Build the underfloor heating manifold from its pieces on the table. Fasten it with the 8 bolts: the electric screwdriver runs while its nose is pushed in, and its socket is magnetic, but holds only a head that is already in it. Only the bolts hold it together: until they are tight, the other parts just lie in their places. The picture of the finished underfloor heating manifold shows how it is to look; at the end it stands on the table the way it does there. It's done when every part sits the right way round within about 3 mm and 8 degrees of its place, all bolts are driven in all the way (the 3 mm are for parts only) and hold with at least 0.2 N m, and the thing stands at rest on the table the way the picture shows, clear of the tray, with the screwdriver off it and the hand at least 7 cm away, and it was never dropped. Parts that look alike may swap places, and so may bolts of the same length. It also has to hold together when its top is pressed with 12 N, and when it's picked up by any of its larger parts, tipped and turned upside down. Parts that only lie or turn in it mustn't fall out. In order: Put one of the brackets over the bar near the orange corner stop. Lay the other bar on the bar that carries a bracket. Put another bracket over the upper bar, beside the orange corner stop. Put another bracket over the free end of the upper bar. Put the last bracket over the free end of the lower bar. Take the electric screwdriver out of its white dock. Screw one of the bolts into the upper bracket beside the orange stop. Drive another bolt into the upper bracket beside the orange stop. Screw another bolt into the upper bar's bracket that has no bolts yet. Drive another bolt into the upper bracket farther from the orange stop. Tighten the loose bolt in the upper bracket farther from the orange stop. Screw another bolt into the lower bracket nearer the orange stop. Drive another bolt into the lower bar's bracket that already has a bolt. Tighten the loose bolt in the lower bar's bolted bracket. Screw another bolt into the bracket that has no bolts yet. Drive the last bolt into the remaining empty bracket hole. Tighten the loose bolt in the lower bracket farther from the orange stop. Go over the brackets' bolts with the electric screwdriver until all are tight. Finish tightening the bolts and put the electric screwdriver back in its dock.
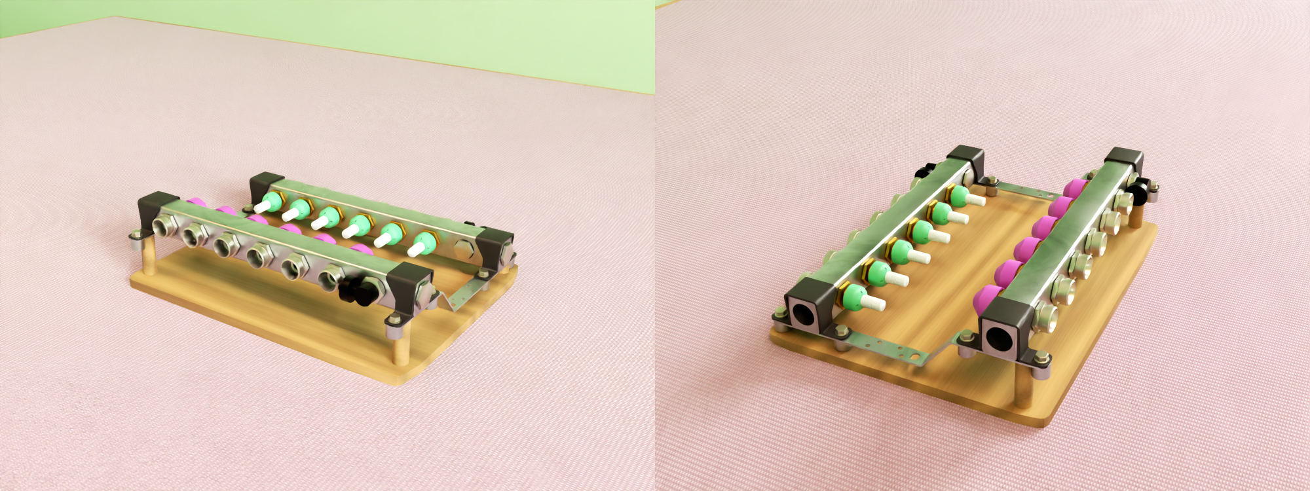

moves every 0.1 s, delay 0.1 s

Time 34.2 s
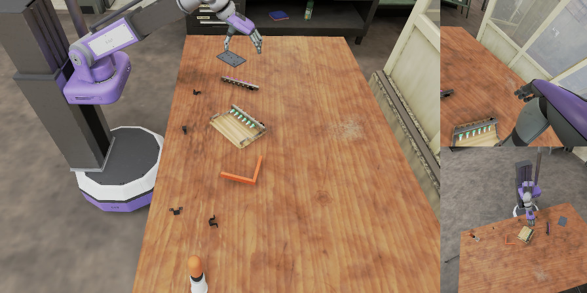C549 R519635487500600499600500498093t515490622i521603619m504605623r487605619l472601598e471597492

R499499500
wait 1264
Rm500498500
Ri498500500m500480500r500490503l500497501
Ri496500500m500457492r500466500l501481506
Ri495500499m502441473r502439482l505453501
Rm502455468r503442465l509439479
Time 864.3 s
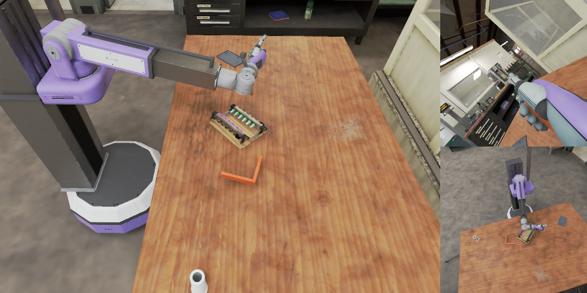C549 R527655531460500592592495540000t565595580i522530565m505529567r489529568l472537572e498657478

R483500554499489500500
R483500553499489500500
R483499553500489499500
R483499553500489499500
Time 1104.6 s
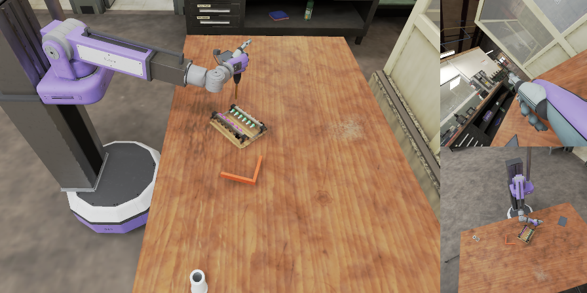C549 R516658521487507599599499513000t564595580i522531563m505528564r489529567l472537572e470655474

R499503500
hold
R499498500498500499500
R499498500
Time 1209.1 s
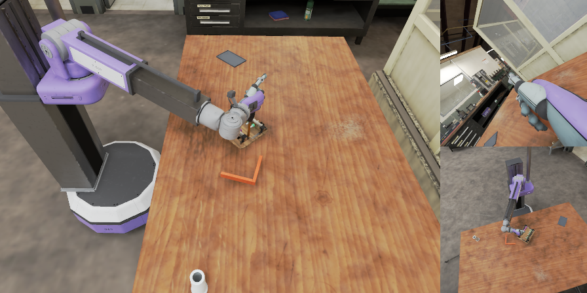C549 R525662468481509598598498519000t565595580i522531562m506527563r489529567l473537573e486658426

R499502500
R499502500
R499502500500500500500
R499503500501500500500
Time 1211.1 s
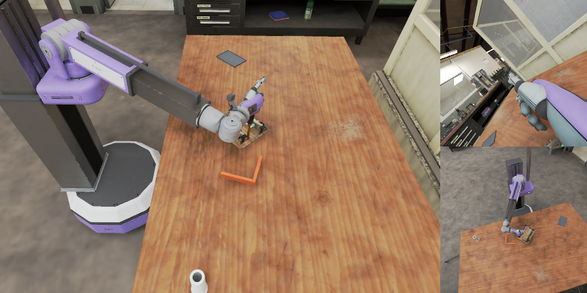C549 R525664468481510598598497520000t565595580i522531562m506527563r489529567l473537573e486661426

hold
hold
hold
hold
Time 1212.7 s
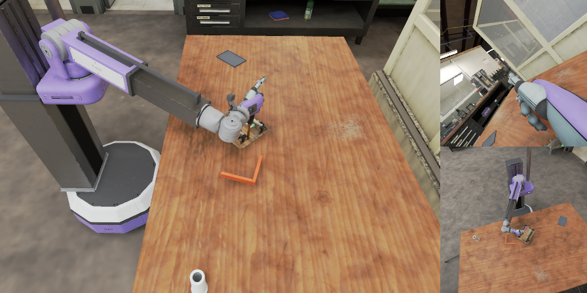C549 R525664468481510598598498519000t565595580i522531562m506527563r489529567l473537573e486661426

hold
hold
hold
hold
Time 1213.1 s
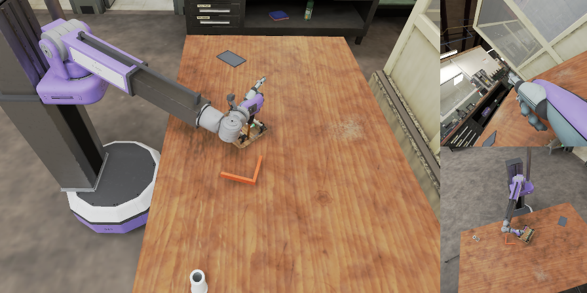C549 R525664468481510598598498519000t565595580i522531562m506527563r489529567l473537573e486661426

hold
hold
hold
hold
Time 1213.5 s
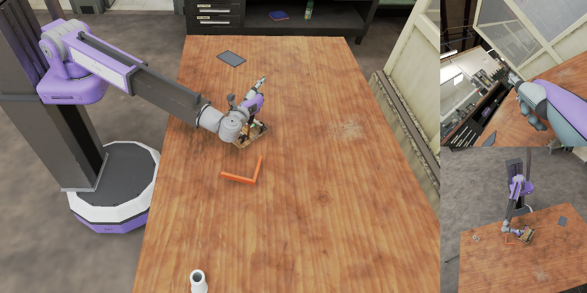C549 R525664468481510598598498519000t565595580i522531562m506527563r489529567l473537573e486661426

hold
hold
R499499500501499500500
R499497500500498500500
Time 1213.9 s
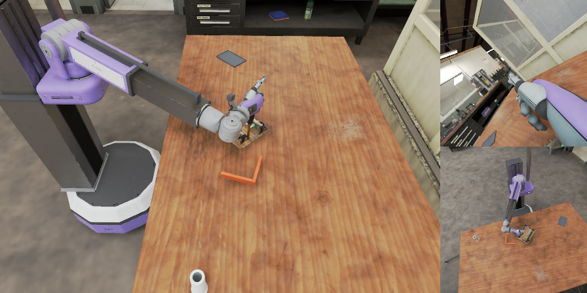C549 R525664468481510598598498519000t565595580i522531562m506527563r489529567l473537573e486660425

R499496500500497500500
R499497499
R499496499500499500500
R499495500
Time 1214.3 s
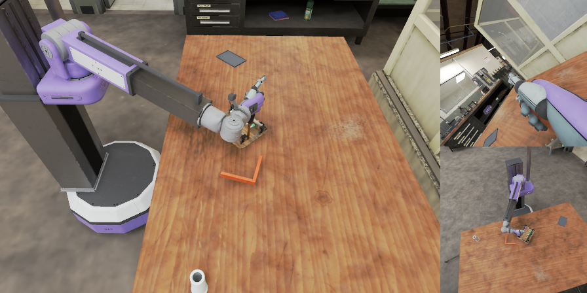C549 R525664467478509597597498522000t565595580i522531562m506527563r489529567l473537573e487660425

R498495500499499499500
R498496500
R499497500
hold
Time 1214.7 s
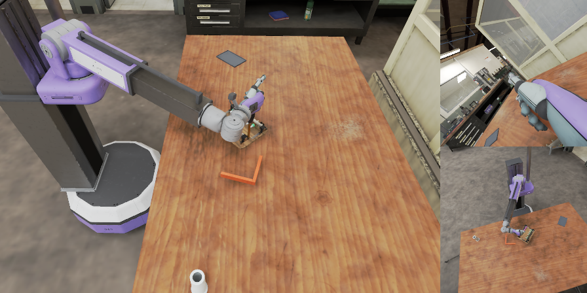C549 R525662467477509597597497523000t565595580i522531563m506527563r489529567l473537573e488659425

hold
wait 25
R498497500
R498493500
R498487500
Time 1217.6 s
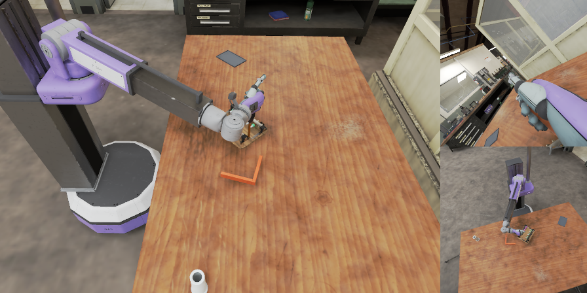C549 R524661467477509597597497523000t565595580i522531563m506527563r489529567l473537573e488658425

R498478499499502500500
R497474497499505500500
R495479493500511500500
R493490490500516500500
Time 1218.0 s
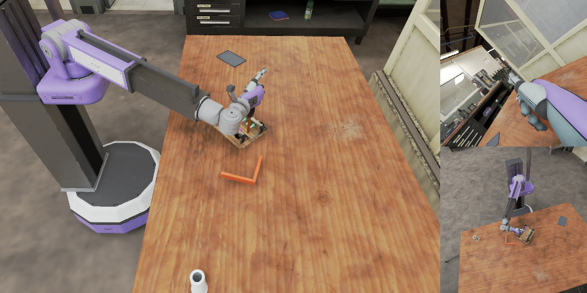C549 R524653466484510598599498516000t565595580i522531563m506527563r489529567l473537573e483651425

R492500488500518500500
R493508489499516500500
R495515492499512500500
R497518495499508500500
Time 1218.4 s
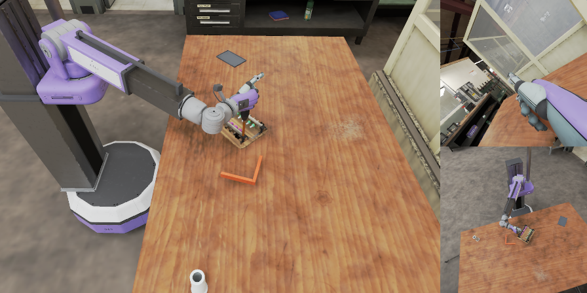C549 R523658461507510599600498493000t565595580i522531563m506527563r489529567l473537573e471653427

R498515498
R498509499499502500500
R499504500
hold
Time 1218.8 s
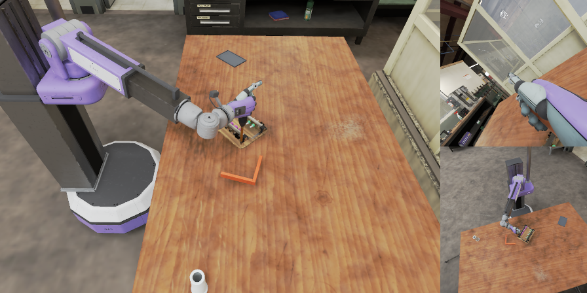C549 R522661461510510599599498490000t565595580i522531563m506527563r489529567l473537573e469658427

hold
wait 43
R499499501
R500501501
R500503501
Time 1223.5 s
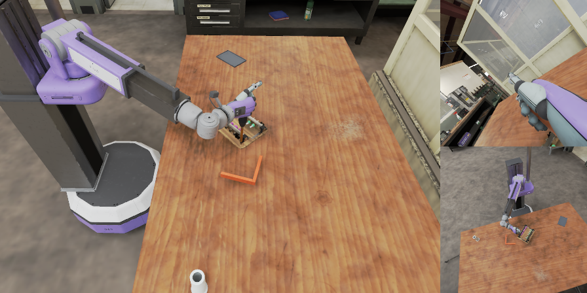C549 R523662461510510599599498490000t565595580i522531563m506527563r489529567l473537573e469658428

R500503501
R499501501
R499501500
R499501500
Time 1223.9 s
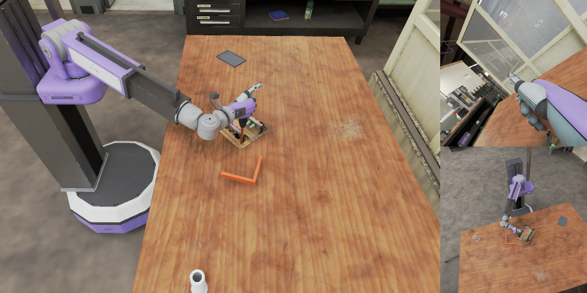C549 R523663461510510599599498490000t565595580i522531563m506527563r489529567l473537573e470659428

R499503500501500500500
R500504500
R499503500501500500500
R499503501
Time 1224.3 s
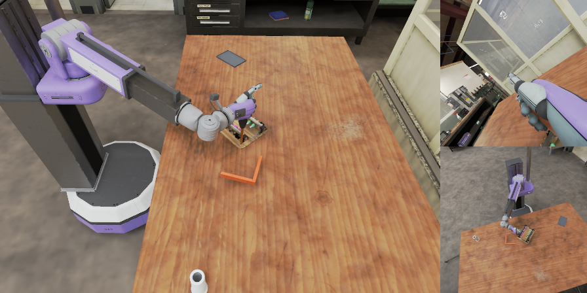C549 R523664461510509599600498490000t565595580i522531562m506527563r489529567l473537573e470660428

R499503500
hold
hold
R500502500502500500500
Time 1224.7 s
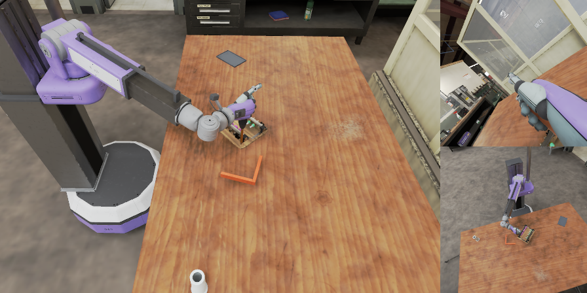C549 R523664461510510599599498490000t565595580i522531563m506527563r489529567l473537573e470660428

hold
hold
hold
hold
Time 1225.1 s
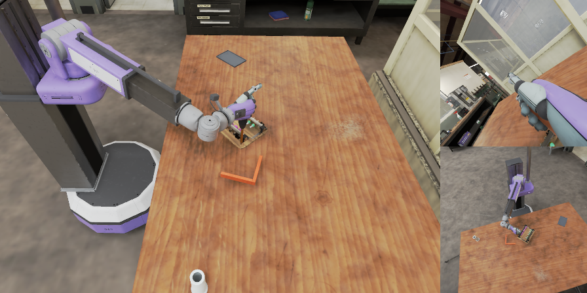C549 R523664461510509599600498490000t565595580i522531563m506527563r489529567l473537573e470660428

hold
hold
hold
hold
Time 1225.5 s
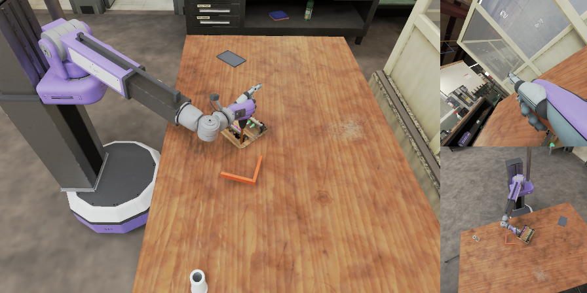C549 R523664461510509599600498490000t565595580i522531563m506527563r489529567l473537573e470660428

hold
hold
hold
hold
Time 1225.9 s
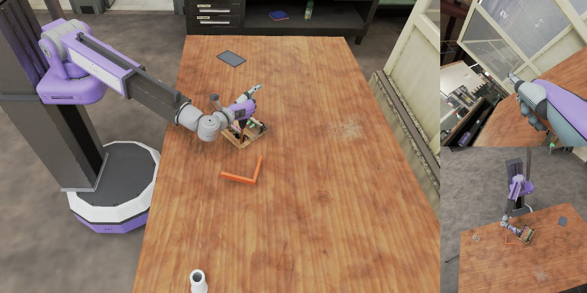C549 R523664461510509599600498490000t565595580i522531563m506527563r489529567l473537573e470660428

hold
hold
hold
hold
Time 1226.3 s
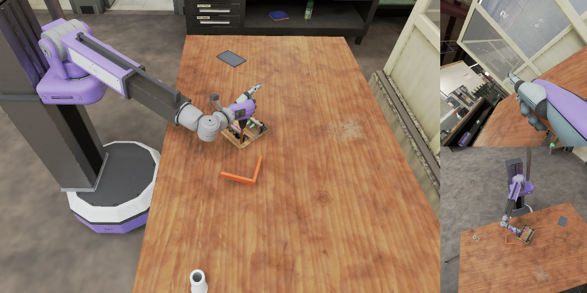C549 R523664461510509599600498490000t565595580i522531563m506527563r489529567l473537573e470660428

hold
hold
hold
hold
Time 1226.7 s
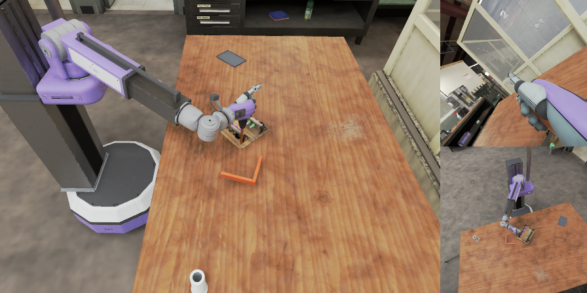C549 R523664461510509599600498490000t565595580i522531563m506527563r489529567l473537573e470660428

hold
hold
hold
hold
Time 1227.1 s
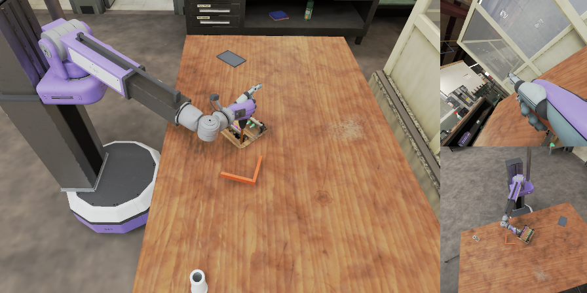C549 R523664461510509599600498490000t565595580i522531563m506527563r489529567l473537573e470660428

hold
hold
hold
hold
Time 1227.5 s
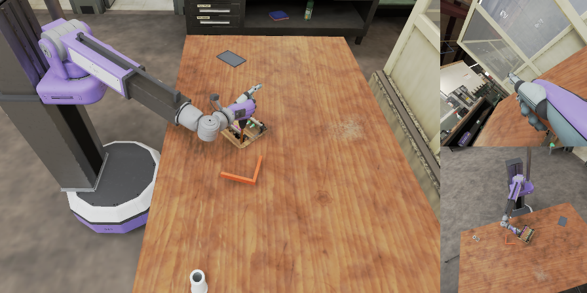C549 R523664461510509599600498490000t565595580i522531563m506527563r489529567l473537573e470660428

hold
hold
hold
hold
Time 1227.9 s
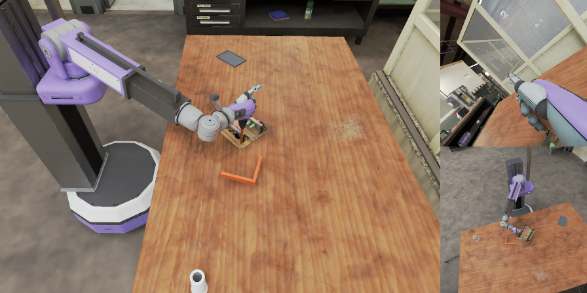C549 R523664461510509599600498490000t565595580i522531563m506527563r489529567l473537573e470660428

hold
R499501500501500500500
R499499500500499500500
R499497500500498500500
